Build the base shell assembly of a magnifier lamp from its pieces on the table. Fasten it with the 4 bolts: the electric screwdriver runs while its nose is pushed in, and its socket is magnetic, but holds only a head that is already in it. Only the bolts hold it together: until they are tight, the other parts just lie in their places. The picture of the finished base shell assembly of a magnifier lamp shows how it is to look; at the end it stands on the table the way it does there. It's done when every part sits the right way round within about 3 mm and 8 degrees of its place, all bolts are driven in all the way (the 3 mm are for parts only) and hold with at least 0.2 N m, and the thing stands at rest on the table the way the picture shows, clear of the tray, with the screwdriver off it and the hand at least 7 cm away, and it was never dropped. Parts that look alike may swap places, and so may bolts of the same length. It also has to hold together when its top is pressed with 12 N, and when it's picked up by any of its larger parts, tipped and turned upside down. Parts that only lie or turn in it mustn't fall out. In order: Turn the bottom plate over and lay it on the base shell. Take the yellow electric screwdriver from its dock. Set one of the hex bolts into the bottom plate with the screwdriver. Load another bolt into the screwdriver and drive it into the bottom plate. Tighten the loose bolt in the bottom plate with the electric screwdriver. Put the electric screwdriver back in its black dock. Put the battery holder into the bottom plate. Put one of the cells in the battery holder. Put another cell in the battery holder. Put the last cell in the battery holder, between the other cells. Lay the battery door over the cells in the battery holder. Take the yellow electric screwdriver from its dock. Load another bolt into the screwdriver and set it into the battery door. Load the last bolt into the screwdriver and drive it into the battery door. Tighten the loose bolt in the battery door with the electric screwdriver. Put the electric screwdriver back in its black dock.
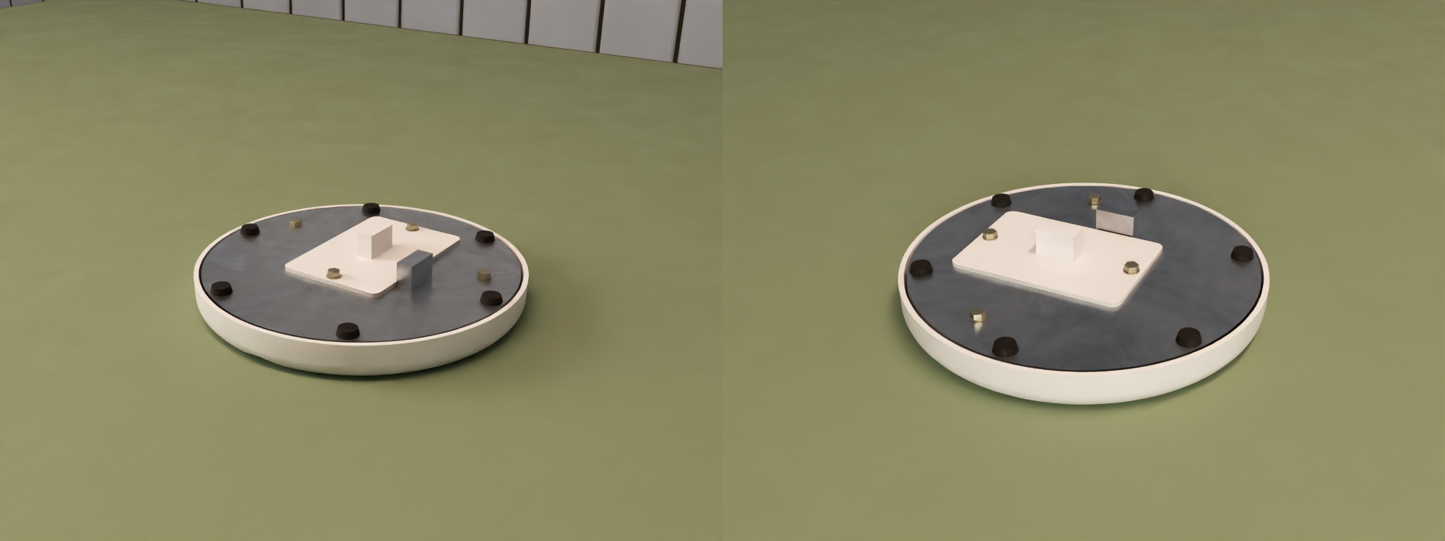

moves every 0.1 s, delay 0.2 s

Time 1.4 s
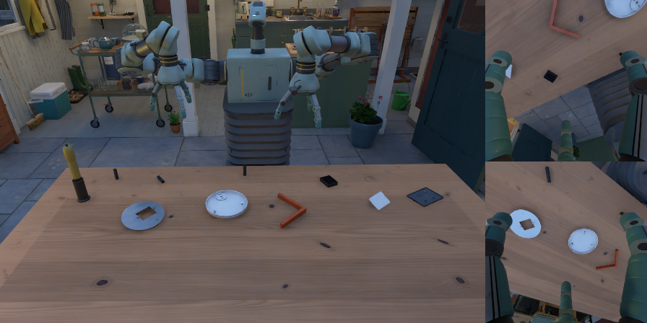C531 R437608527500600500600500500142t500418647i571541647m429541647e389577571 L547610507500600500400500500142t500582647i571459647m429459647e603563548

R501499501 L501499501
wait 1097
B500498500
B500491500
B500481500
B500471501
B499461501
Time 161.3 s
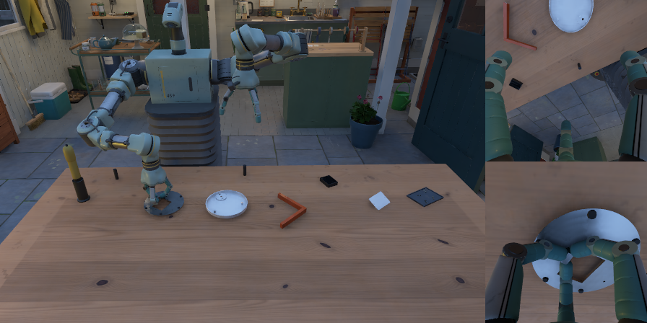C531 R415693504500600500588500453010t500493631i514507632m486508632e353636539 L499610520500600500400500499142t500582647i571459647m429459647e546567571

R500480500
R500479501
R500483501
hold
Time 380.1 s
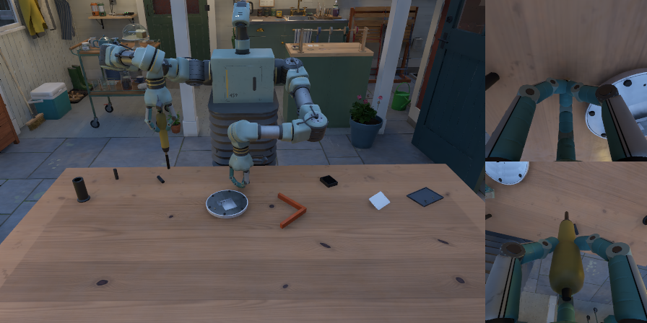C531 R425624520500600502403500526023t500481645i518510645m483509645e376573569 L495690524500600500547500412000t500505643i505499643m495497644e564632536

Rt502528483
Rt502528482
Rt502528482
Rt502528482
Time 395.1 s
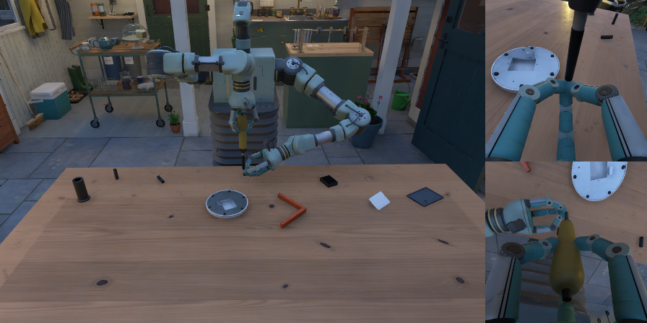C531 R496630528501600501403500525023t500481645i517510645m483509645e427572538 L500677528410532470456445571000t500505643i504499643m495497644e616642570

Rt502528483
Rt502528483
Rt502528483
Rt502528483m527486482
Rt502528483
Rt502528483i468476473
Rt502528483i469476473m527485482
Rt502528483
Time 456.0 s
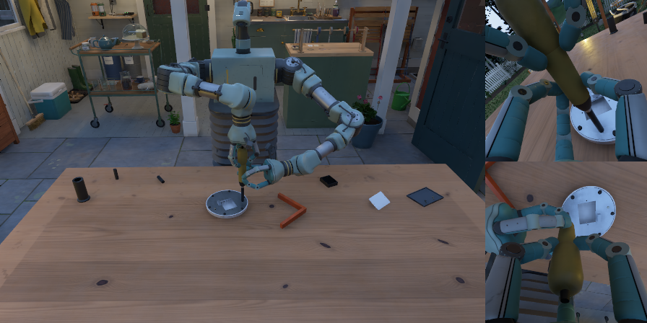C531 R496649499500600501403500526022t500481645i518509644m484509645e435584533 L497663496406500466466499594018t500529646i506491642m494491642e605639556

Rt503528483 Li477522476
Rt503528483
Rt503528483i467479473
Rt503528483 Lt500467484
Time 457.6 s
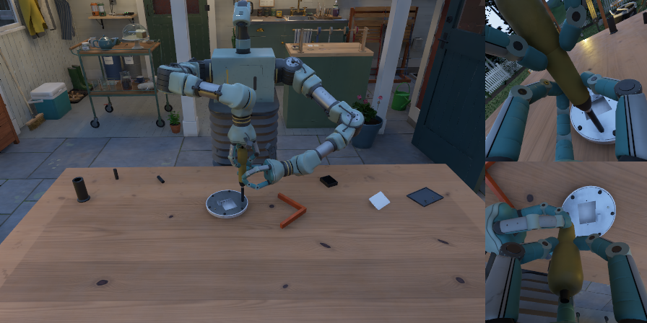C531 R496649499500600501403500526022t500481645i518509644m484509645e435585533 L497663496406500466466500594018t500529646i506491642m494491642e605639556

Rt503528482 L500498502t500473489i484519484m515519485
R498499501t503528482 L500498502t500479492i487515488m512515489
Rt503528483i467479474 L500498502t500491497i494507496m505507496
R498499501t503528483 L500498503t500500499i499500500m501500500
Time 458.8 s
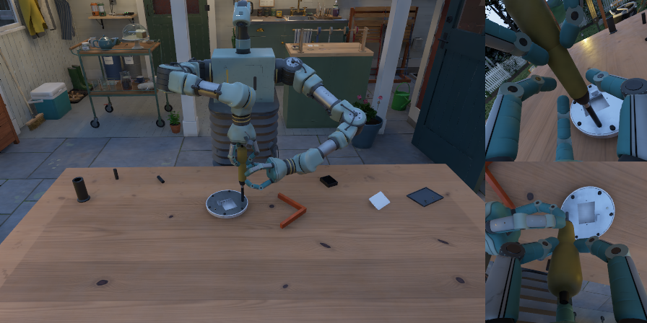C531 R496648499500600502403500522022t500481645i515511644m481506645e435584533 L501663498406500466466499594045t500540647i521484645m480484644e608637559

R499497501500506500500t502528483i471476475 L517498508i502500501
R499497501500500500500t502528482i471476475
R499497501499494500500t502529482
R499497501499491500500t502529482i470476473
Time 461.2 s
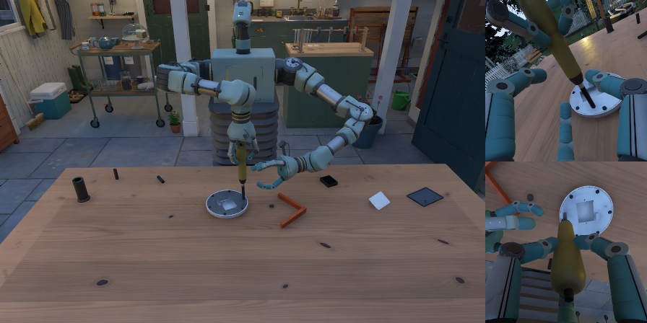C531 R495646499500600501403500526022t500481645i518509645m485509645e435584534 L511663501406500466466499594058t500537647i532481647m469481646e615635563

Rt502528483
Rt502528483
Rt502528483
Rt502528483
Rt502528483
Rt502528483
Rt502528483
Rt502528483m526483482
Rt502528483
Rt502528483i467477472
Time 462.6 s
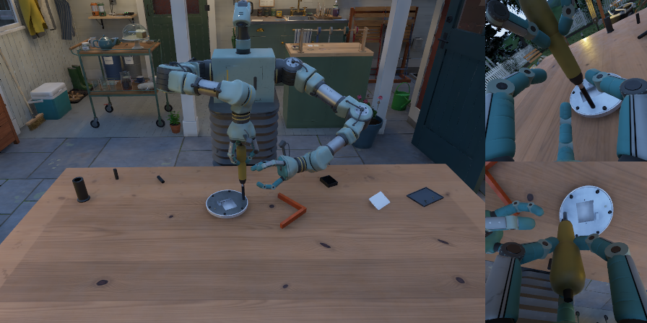C531 R495646499500600501403500526022t500481645i518509645m484509645e435584534 L511663501406500466466499594058t500537647i532481647m469481646e615635563

Rt502528483
Rt502528483i468477472
Rt502528483
Rt502528483
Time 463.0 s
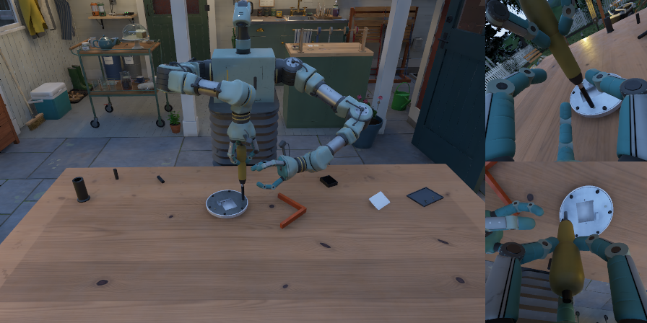C531 R495646499500600501403500526022t500481645i517510645m483508645e435584534 L511663501406500466466499594058t500537647i532481647m469481646e615635563

Rt502528483
Rt502528483i468476472
Rt502528483m527485481
Rt502528483
Rt502528483
Rt502528483i469477473
Rt502528483
Rt502528482
Rt502528482i468476472
Rt502528482
Rt502528483i469476473
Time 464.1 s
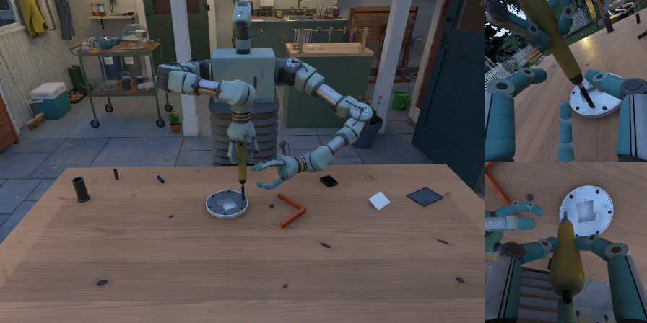C531 R495646499500600501403500526022t500481645i517510645m484509645e435584534 L511663501406500466466499594058t500537647i532481647m469481646e615635563

Rt502528483
Rt502528483
Rt502528483
Rt502528483
Rt502528483
Rt502528483
Rt502528483
Rt502528483
Rt502528483
Rt502528483
Rt502528483
Rt502528483
Rt502528483
Rt502528483
Rt502528483m527484481
Rt502528483
Rt502528483
Rt502528483
Rt502528483
Rt502528483
Rt502528483
Rt502528483
Rt502528483
Rt502528483
Rt502528483
Rt502528483
Rt502528483
Rt502528483
Rt502528483
Rt502528483
Rt502528483
Rt502528483
Rt502528483
Rt502528483
Rt502528483
Rt502528483
Rt502528483
Rt502528483
Rt502528483
Rt502528483
Rt502528483
Rt502528483
Rt502528483
Rt502528483
Rt502528483
Rt502528483i468476472
Rt502528483
Rt502528483
Rt502527484i469477473
Rt502527484
Rt502528483i468476472
Rt502528483
Rt502528483
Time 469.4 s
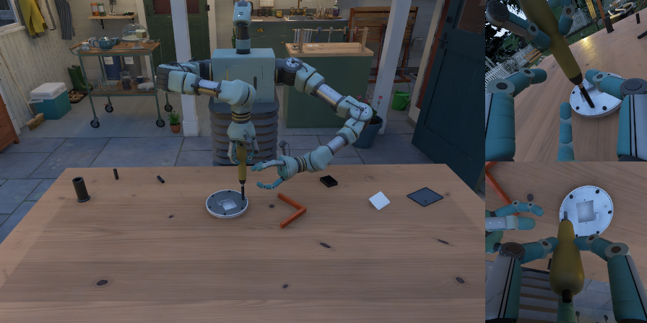C531 R495646499500600501403500526022t500481645i517509645m484508645e435584534 L511663501406500466466499594058t500537647i532481647m469481646e615635563

Rt502528483i469476472
Rt502528483
Rt502527483
Rt502527483
Rt502528483
Rt502528483m528484480
Rt502527483
Rt502527484
Rt502527484i469477473
Rt502528484
Rt502528483
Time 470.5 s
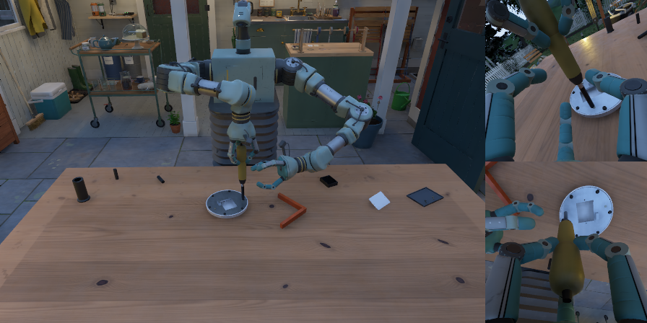C531 R495646499500600501403500526022t500481645i517509645m484509645e435584534 L511663501406500466466499594058t500537647i532481647m469481646e615635563

Rt502528483i468477472
Rt502529483
Rt502529482
Rt502528482
Rt502528483
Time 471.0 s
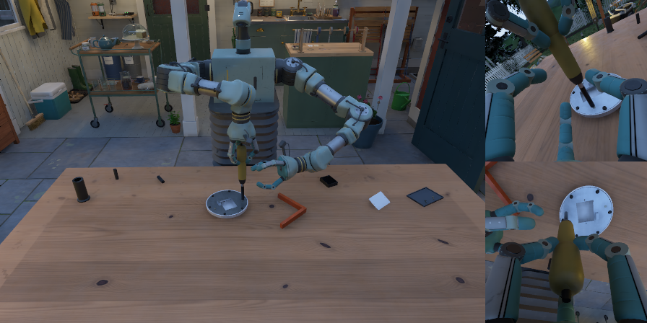C531 R495646499500600501403500526022t500481645i517509645m484508645e435584534 L511663501406500466466499594058t500537647i532481647m469481646e615635563

Rt502528483
Rt502528482
Rt502529482
R499495501t502528482 L497498500
R497490501t502528483 L494498499
R492485498t502528483 L488497497
R485482495t502528483 L483497494
R476485491t502528483 L477497491
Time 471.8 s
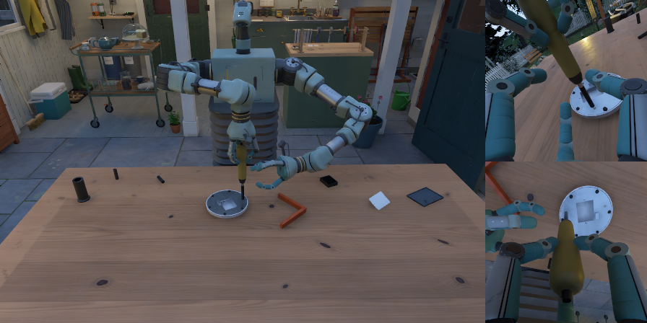C531 R495645499500600502403500526022t500481645i517509645m484508645e435583534 L510663501406500466466499594058t500537647i532481647m469481646e615635563

R468489488t502528483 L474498489
R462493486t502528483 L472498488
R460495484t502528483 L471498488
R461497484t502528483 L471498487
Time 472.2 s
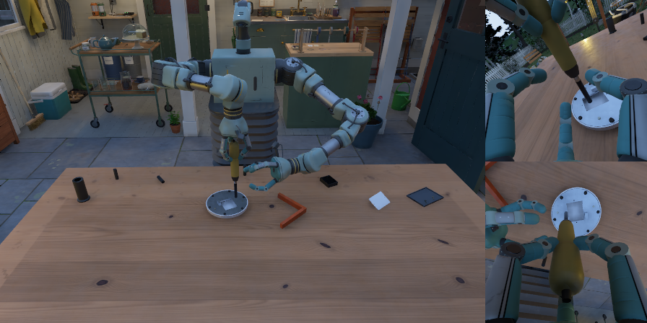C531 R488641495500600501403500526022t500481645i517509645m484508645e431580535 L503662497406500466466499594058t500537647i532481647m469481646e610636559

R463499484t502528482 L471498488
R470502487t502528482 L473499488
R477505490t502528483 L476499489
R486507495t502528483 L481498492
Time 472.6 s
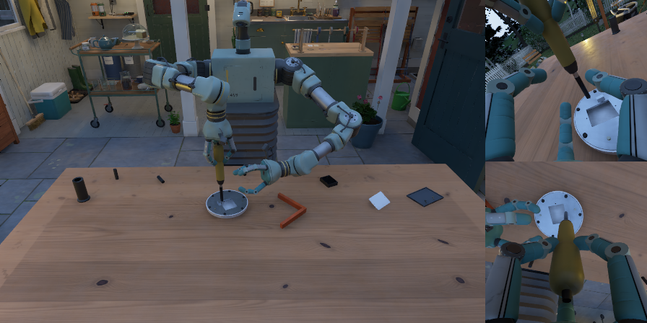C531 R475641489500600502403500526022t500481645i517509645m484508645e424580536 L493662493406500466466499594058t500537647i532481647m469481646e602638554

R493507498t502528483 L486497495
R498504500t502528483 L492497498
Rt502528483 L496498500
Rt502528483
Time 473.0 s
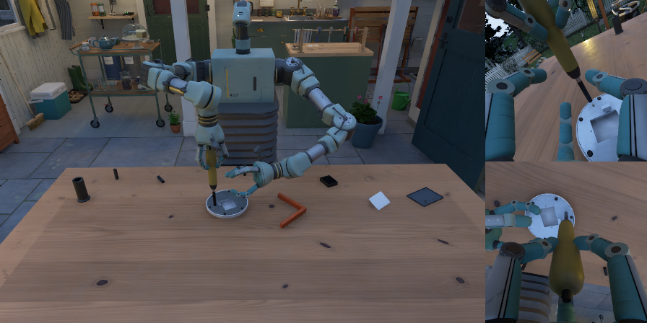C531 R470644487500600502403500526022t500481645i517509645m484508645e421582537 L487662490406500466466499594058t500537647i532481647m469481646e596639550

Rt502528483
Rt502528483
Rt502528483
Rt502528483
Rt502528483
Rt502528483
Rt502528483
Rt502528483
Rt502528483
Rt502528483
Rt502528483
Rt502528483
Rt502528483
Rt502528483
Rt502528483
Rt502528483
Rt502528483
Rt502528483
Rt502528483
Rt502528483
Rt502528483
Rt502528483
Rt502528483
Rt502528483
Rt502528483
Rt502528483
Rt502528483
Rt502528483
Rt502528483
Rt502528483
Rt502528483
Rt502528483
Rt502528483
Rt502528483
Rt502528483
Rt502528483
Rt502528483
Rt502528483
Rt502528483
Rt502528483
Rt502528483
Rt502528483
Rt502528483
Rt502528483
Rt502528483
Rt502528483
Rt502528483
Rt502528483
Rt502528483
Rt502528483
Rt502528483
Rt502528483
Rt502528483
Rt502528483
Rt502528483
Rt502528483
Rt502528483
Rt502528483
Rt502528483
Rt502528483
Rt502528483
Rt502528483
Rt502528483
Rt502528483
Rt502528483
Rt502528483m528483480
Rt502528483
Rt502528484
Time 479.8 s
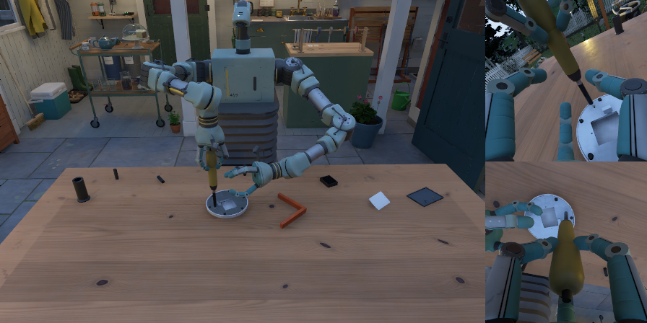C531 R470644487500600501403500526022t500481645i517509645m484508645e421582536 L486662489406500466466499594058t500537647i532481647m469481646e595639550

Rt502528484
Rt502528484
Rt502529482i467477471
Rt502529482
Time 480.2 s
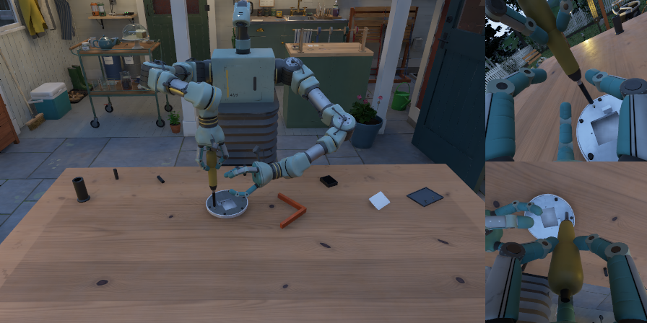C531 R470644487500600501403500526022t500480645i517509645m484508645e421582536 L486662489406500466466499594058t500537647i532481647m469481646e595639550

R499498502t502529482m528484480
R499500502t502529483i468477472
R499502503t502529483
R500504503t502529483
R500503503t502529482i468477471
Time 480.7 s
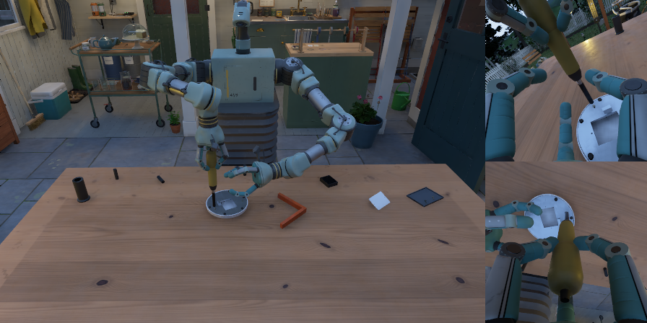C531 R470645487500600501403500526022t500481645i517509645m484508645e420582536 L486662489406500466466499594058t500537647i532481647m469481646e595639550

R500502502t502529482
R499501502t502529483i468477472
Rt502529483i469477473
Rt502529483
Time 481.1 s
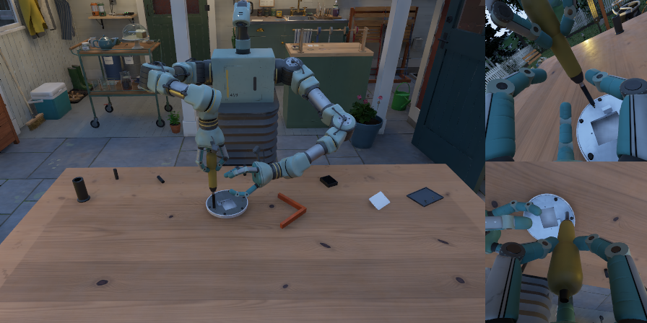C531 R470646487500600501403500526022t500480645i517509644m484508645e420583536 L486662489406500466466499594058t500537647i532481647m469481646e595639550

R500499502t502529483
R500499502t502529483
Rt502529483
Rt502529483
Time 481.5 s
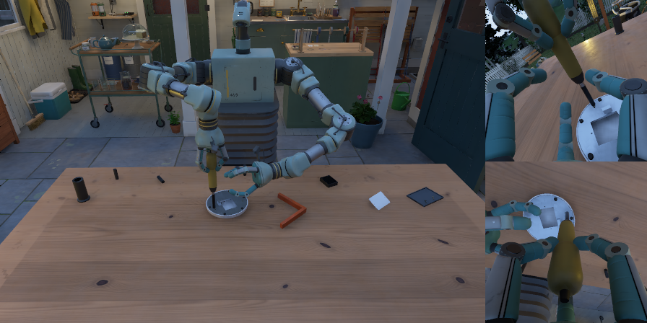C531 R470647487500600501403500526022t500480645i517509645m484508645e420583536 L486662490406500466466499594058t500537647i532481647m469481646e595639550

Rt502529483
Rt502529483
Rt502529483
Rt502529483
Rt502529483
Rt502529483
Rt502529483
Rt502529483
Rt502529482
Rt502529482
Rt502529483
Rt502529483
Rt502529482
Rt502529482m528485480
Rt502529482
R500498501t502529482
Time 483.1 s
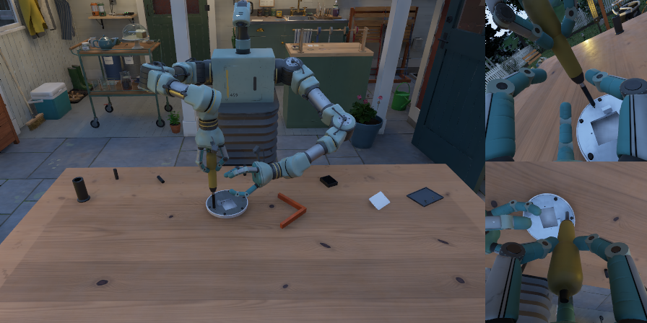C531 R470647487500600501403500526022t500481645i517509644m484508645e420584536 L486662490406500466466499594058t500537647i532481647m469481646e595639550

R500497501t502529482i470477474
R501497501t502529482m528484480
R502497502t502529482
Rt502529483
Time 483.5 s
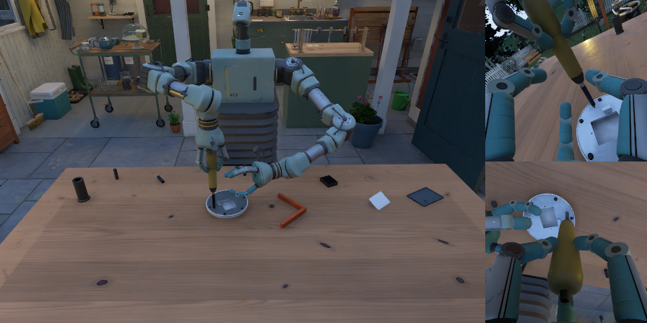C531 R470647487500600501403500526022t500481645i517509645m484508645e420583536 L486662490406500466466499594058t500537647i532481647m469481646e595639550

R502497502t502528483
Rt502529483
R501498502t502529482
R500499502t502529483i469478474
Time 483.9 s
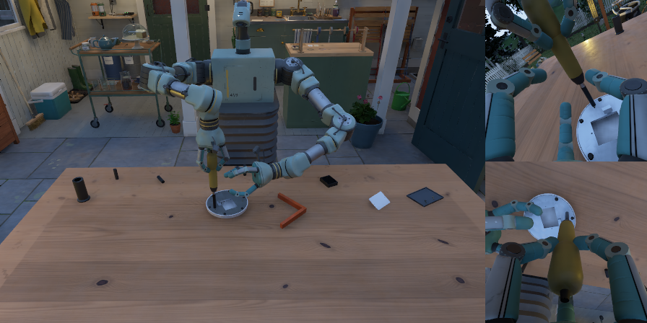C531 R471647487500600501403500526022t500481645i518509645m484508645e420583536 L486662489406500466466499594058t500537647i532481647m469481646e595639550

Rt502529483
Rt502529483
Rt502529482
Rt502529482
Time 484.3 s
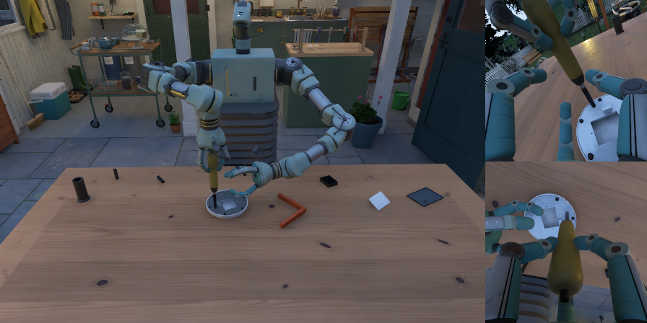C531 R471647488500600501403500526022t500481645i517509645m484508645e420584536 L486662489406500466466499594058t500537647i532481647m469481646e595639550

Rt502529482
Rt502529482
Rt502529483
Rt502529483
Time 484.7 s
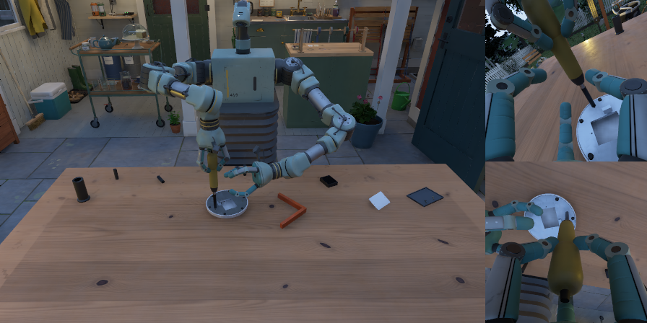C531 R471647488500600501403500526022t500481645i517509645m484508645e420584536 L486662489406500466466499594058t500537647i532481647m469481646e595639550

Rt502529482
Rt502529482
Rt502529482
Rt502529482
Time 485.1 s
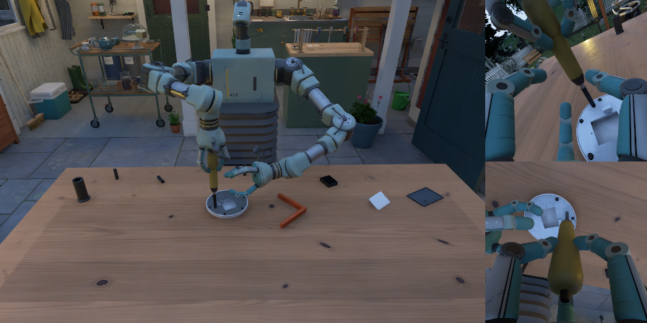C531 R471647488500600501403500526022t500481645i517509645m484508645e420584536 L486662489406500466466499594058t500537647i532481647m469481646e595639550

Rt502529482
Rt502529482
Rt502529482
Rt502529482
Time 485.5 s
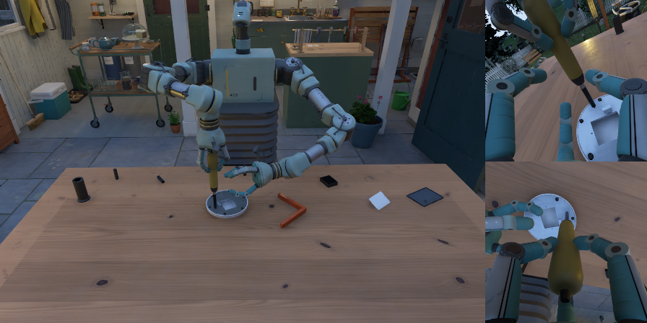C531 R471647488500600501403500526022t500481645i517509645m484508645e420584536 L486662489406500466466499594058t500537647i532481647m469481646e595639550

Rt502529482
Rt502529482
Rt502529482
Rt502529482
R500499501t502529482
R500500501t502529482
Rt502529482
R499500501t502529482
R499501502t502529482
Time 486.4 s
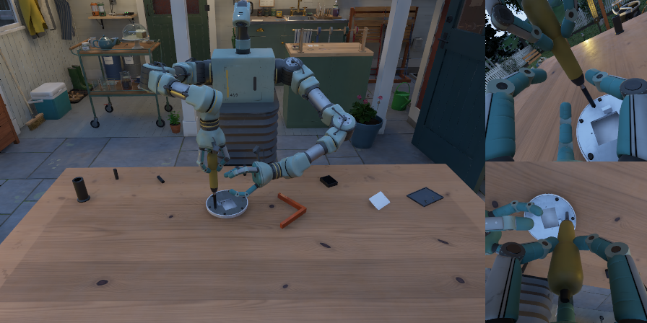C531 R471647487500600501403500526022t500481645i517509645m484508645e420584536 L486662489406500466466499594058t500537647i532481647m469481646e595639550

Rt502529482
R499502502t502529483
R500503501t502528483i469478475
Rt502528483m527483480
